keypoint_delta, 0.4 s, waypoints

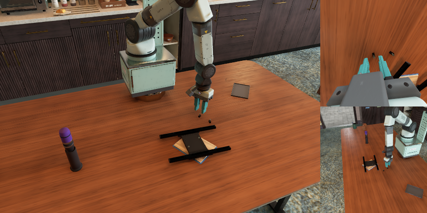R 196 694 916, 0 100 0, 76 0 -65, 30. Camera 1505, 0 59 80, 100 1 0

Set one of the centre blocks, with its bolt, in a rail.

R501508500506500494495500506
